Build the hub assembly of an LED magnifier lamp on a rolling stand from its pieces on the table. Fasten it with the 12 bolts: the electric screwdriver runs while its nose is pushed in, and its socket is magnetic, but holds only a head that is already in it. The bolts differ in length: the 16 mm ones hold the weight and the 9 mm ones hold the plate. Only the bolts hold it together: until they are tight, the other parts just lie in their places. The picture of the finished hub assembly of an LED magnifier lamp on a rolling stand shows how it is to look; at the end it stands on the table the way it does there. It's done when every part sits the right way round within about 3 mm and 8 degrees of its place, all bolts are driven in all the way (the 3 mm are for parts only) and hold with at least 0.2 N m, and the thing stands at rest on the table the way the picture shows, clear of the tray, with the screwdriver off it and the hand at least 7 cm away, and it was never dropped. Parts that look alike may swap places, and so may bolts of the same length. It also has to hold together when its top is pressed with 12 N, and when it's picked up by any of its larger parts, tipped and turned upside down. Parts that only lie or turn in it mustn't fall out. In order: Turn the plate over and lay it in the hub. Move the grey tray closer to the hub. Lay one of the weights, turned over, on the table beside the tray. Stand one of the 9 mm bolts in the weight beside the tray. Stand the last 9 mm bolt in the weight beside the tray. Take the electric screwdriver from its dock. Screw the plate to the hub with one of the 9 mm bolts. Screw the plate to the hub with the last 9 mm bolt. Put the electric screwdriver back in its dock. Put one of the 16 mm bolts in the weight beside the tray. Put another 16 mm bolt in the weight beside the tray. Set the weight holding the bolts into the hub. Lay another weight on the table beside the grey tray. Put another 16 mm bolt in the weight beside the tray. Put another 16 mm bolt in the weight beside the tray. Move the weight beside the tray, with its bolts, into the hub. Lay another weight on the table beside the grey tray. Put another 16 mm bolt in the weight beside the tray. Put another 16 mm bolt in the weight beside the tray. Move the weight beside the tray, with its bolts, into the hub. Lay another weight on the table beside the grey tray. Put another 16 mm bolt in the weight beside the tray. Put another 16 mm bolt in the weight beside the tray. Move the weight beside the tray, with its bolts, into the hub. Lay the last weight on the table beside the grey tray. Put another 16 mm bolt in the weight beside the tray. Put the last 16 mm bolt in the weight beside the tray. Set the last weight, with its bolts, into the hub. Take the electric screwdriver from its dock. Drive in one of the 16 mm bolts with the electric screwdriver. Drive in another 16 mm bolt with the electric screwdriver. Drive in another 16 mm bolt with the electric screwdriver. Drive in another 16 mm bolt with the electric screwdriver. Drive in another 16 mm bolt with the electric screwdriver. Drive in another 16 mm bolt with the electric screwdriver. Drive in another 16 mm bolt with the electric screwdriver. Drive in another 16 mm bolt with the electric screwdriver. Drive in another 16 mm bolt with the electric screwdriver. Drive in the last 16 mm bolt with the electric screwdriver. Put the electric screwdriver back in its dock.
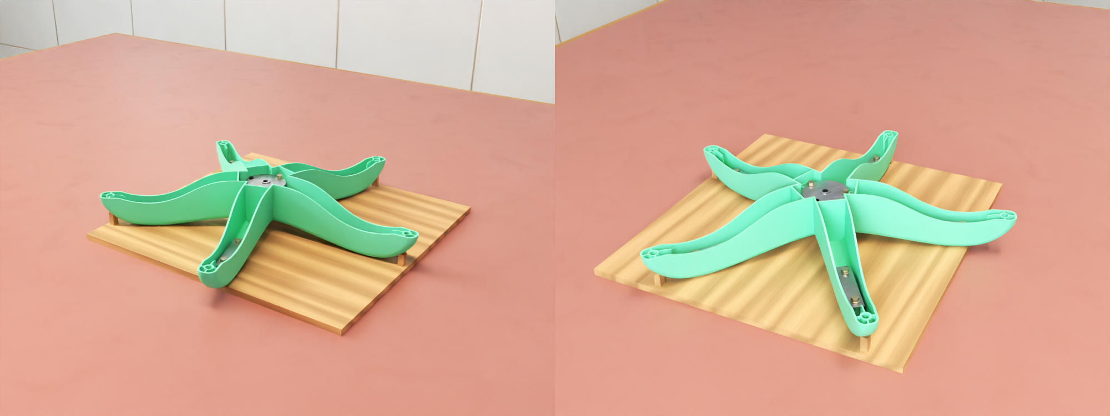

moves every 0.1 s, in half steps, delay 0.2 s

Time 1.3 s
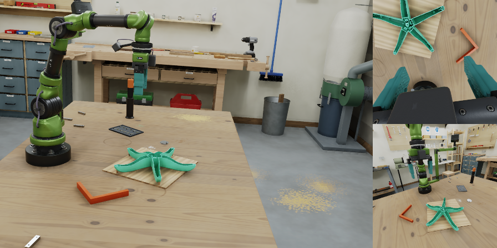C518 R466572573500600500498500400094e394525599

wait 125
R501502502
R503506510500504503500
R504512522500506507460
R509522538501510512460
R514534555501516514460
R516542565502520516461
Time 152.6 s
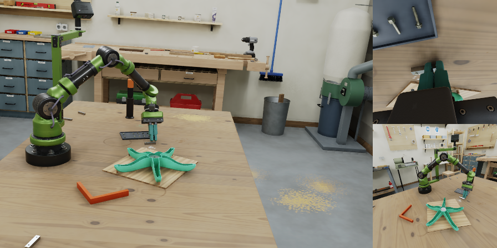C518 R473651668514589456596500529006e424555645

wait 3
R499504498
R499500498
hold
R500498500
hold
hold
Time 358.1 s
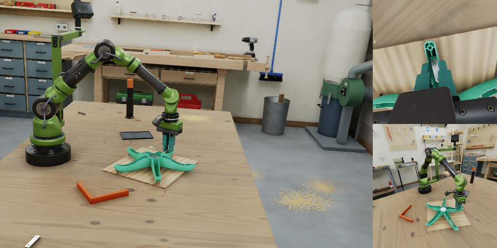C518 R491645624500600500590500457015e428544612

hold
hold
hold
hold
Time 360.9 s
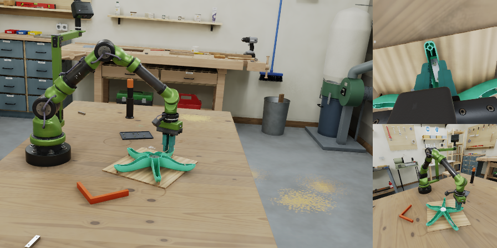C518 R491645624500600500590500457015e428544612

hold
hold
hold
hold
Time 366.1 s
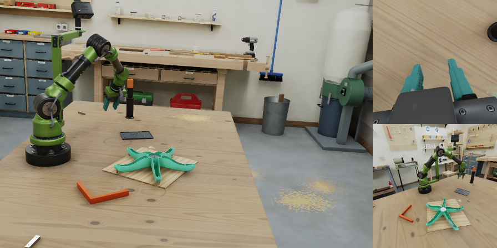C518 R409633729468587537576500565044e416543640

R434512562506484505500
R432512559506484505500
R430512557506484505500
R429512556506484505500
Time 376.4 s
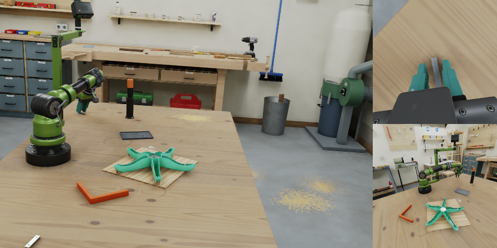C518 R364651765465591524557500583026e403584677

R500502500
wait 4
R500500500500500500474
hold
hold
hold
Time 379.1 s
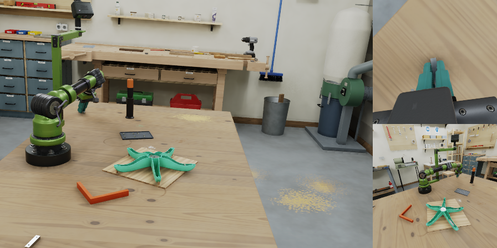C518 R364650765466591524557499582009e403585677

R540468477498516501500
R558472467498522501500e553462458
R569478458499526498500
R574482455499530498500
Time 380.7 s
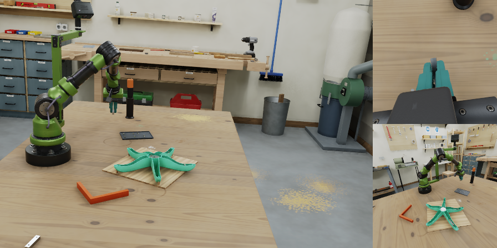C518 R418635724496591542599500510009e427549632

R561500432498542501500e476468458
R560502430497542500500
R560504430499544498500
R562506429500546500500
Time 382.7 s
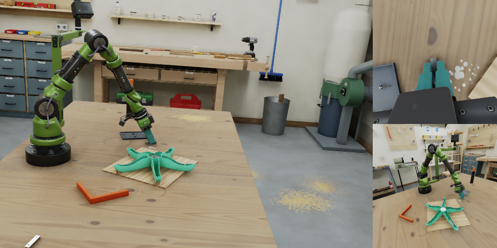C518 R472652665541591512530499405009e417537623

hold
hold
hold
hold
R500502500500500500517
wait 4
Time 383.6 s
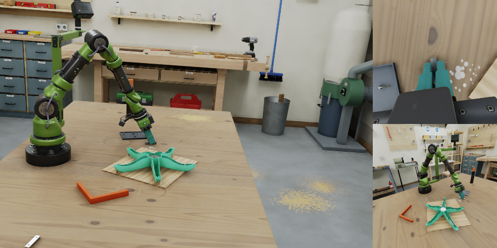C518 R472652665541591512530499405010e417538623

hold
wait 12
R500496500
R500490500500502503536
R500486497499508506500
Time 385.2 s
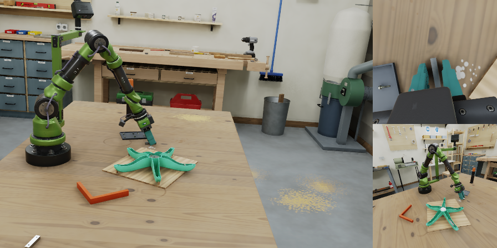C518 R472652665541591512530499405026e417538623

R498486497498514511500
R496490495496520518500
R495494494495528526500
R495496494496532531500
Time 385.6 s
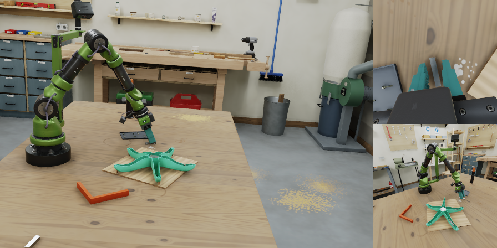C518 R472649665537592509524500403027e418537620

R492496493498534534500
R491496494501536534500
R493498498502536533500
R493498498504536532500
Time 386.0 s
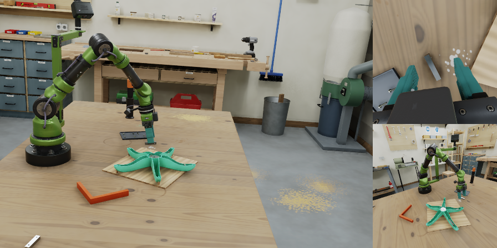C518 R470648663516599500501500400062e424541617

R493496498507536532500
R494496499510536533500
R496496501511536532500
R497496502514536529500
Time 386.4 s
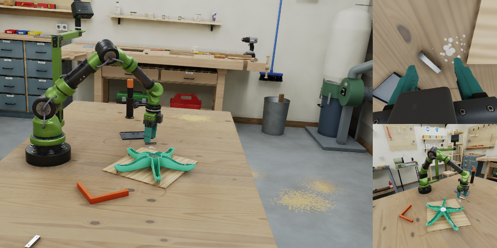C518 R469647663491600502473500404062e430547614

R497494502516536528500e522526463
R497494502519536528500
R498494504520536527500
R499494506521536524500
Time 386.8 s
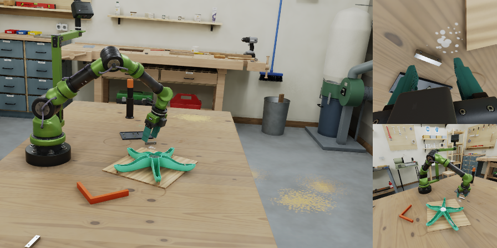C518 R468646663469593521444500417062e436554605

R498494504522536523500
R501492504527534522500
R504492505527536520500
R504492505526536518500
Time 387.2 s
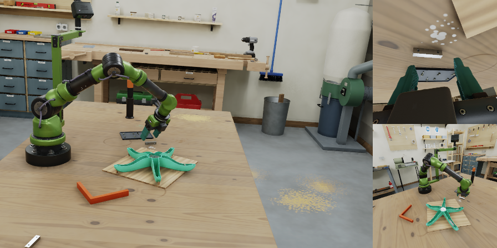C518 R467645664462582542426500433062e438556598

R504494505528534517500
R505498504528532514500
R504504502524526509500
R503512500516518505500
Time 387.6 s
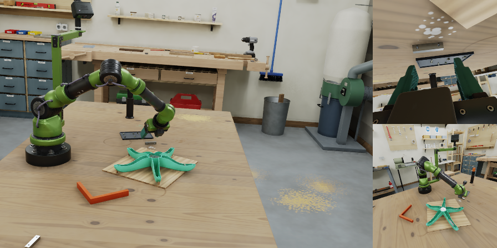C518 R468643665466565568410500456062e438561586

R503518500510512503500
R503518500
R500514500
hold
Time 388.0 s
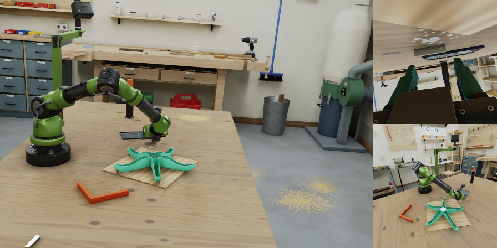C518 R469646665475553581405500470062e438567578

hold
hold
hold
hold
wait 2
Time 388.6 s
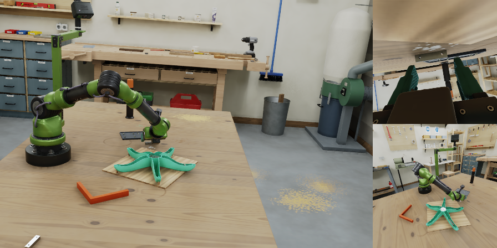C518 R469647665475553581405500470062e438568578

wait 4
R501504502
R501506502
R501510502
R503514500e508518497
R503514500
R501508502
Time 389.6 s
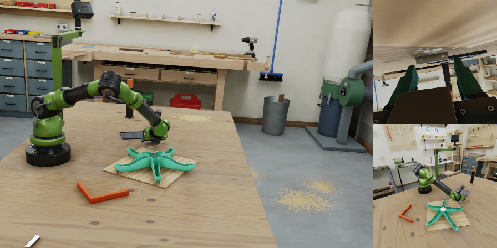C518 R469649666475553581405500470062e439569578

R500504500500498500500
R500502500
hold
hold
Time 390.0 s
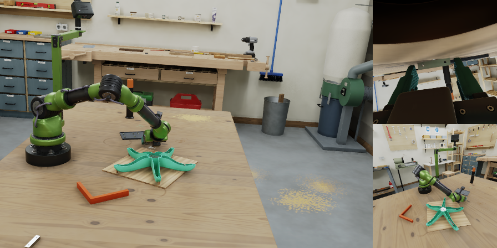C518 R469651666474553581405500470062e440572577

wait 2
R500500500500500500460
R500500500500500500460
R500500500500500500460
hold
R500500500500500500490
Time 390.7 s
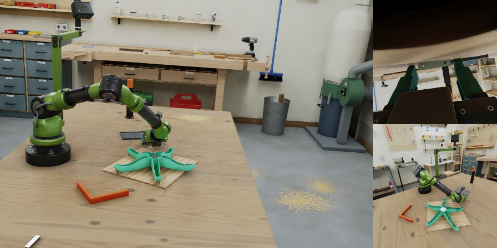C518 R469651666474553581405500469061e440572578

R500500500500500500490
R500500500500500500490
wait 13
R500496500
R500492500497500500500
R500490500490500497500
R498490501481500494500
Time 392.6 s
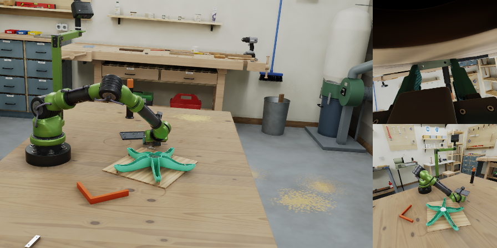C518 R469651666474553581405500469051e440572578

R497494502468500491500
R497500502460500487500
R498504501455500486500
R500504500452500486500
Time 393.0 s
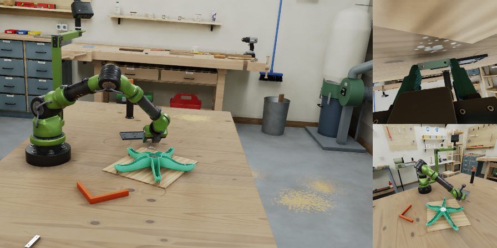C518 R469649666477566572405500469051e438562584

R498504501451500484500
R498504501451500484500
R500502500451500484500
R502500499451502484500
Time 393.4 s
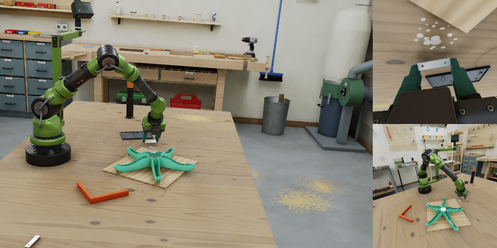C518 R469650666485589544405499470051e431548604

R502500499452502483500
R500502500454500485500
R499504498458500487500
R499508498464500489500
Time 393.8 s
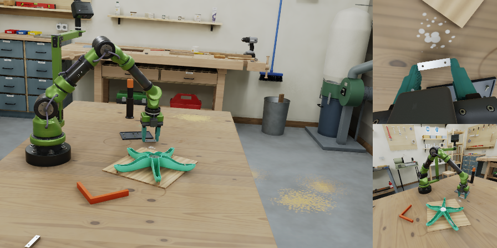C518 R469650666497600509404500471051e423543625

R500510500477500492500
R500512500488500497500
R500510500
R500506500
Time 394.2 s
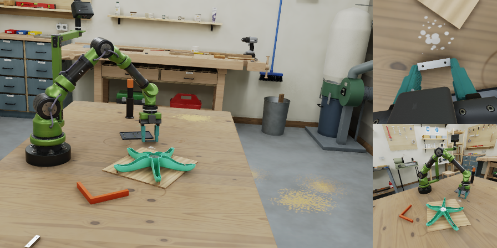C518 R469651666506598482404500471051e420545638

R500502500500500500500
hold
hold
hold
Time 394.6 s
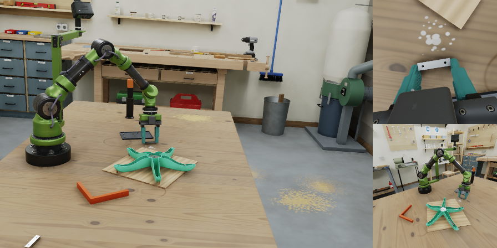C518 R469653666506598480404500471051e420546639

hold
hold
R500500500500500500514
R500500500500500500511
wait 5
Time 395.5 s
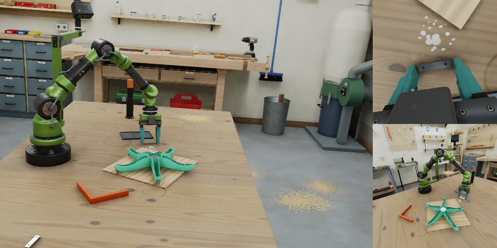C518 R469653666506598480404500471062e420547639

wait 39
R500494500e502498493
R498488501
R496478505496500498500
R495472514492500496460
R491468524484502495460
R484468539475502494460
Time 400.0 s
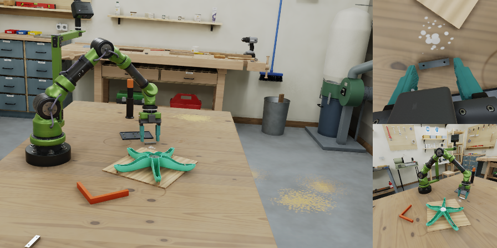C518 R469650667506598479404500471062e419545638

R477476552467502492500
R476484558462502489460
R476496555464502489472e485560574
R479508546471502492500e499560556
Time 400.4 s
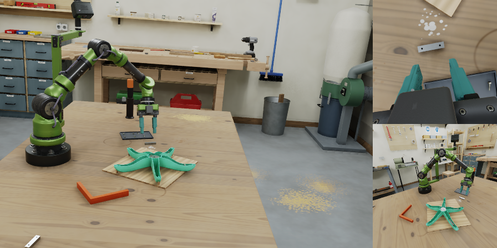C518 R465644675511592462404499472041e415549649

R487516530480502493500e508550534
R493520518488500497500
R498518507
R498512501500500500500
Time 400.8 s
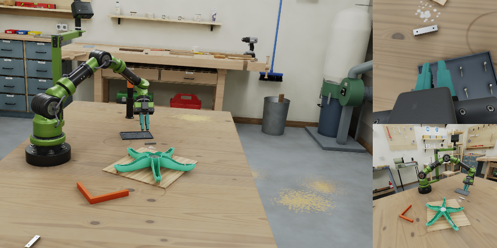C518 R461644685516580442404500474013e413561661

hold
R500502500
hold
hold
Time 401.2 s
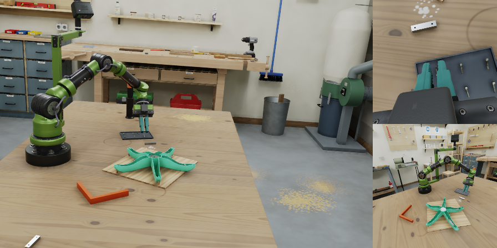C518 R461647686516579441404500474013e414564663

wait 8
R500504500
R500508500
R498512501
R498512501
R500512500
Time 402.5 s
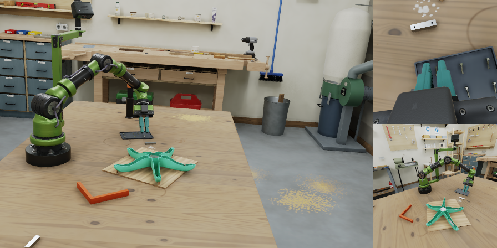C518 R461648686516579441404500474013e414564663

R501512502
R501508502
R500506500
hold
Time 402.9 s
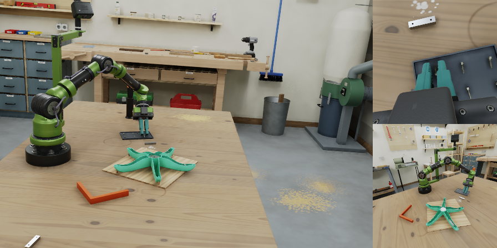C518 R461651686516579441404500474013e414566664

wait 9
R499502498
R500502497500500500488
R500500497
Re506500495
hold
hold
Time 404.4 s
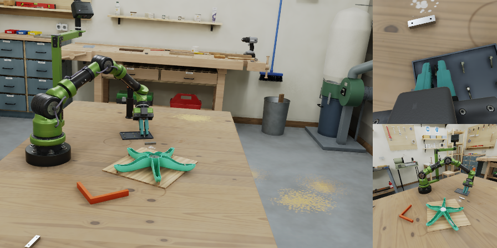C518 R461651686516579441404500474007e415566663

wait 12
R500496500
R499490498
R500482497
R502474496504500502500
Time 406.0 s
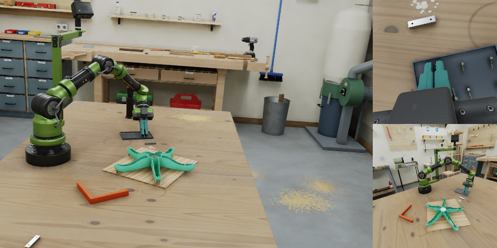C518 R461651686516579441403500474006e415566663

R504470492512500503500
R508474487522500506500
R514482479532500509500
R517490472540500513500
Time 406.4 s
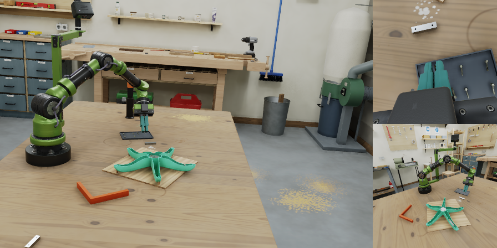C518 R461646684515582444404500474006e415560660

R516496471545500514500
R516498471547500512500
R517498470547500512500
R517498470548498514500
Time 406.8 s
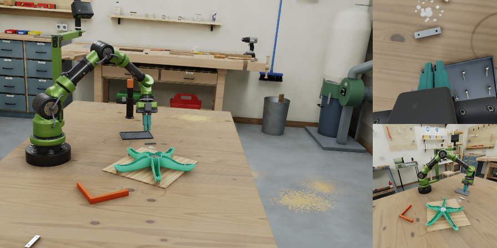C518 R464643679508595470404500473006e419548644

R518498471548498514500
R518498471545500514500
R518500471545500514500e531508404
R517502470548500514500
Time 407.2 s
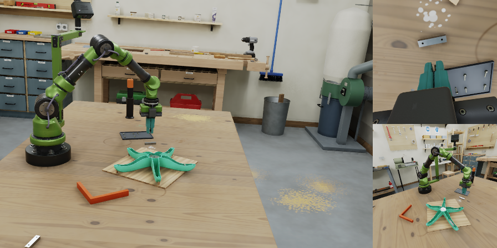C518 R468643672498600506404500472006e423542624

R516502468548500514500
R517502470545498514500
R518504471542498513500
R515508474538500511500
